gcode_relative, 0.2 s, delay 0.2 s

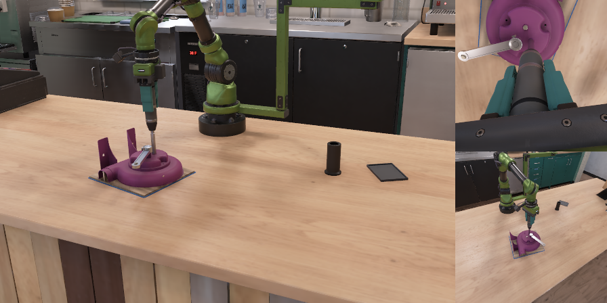R 447 3 210, 0 1 -100, -97 -25 0, 33. Camera 1647 825 614, -84 -41 -36, -43 90 -2

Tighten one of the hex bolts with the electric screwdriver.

G91 G1 X0.0 Y0.0 Z0.0 A0.0 B0.0 C0.0 S0.0
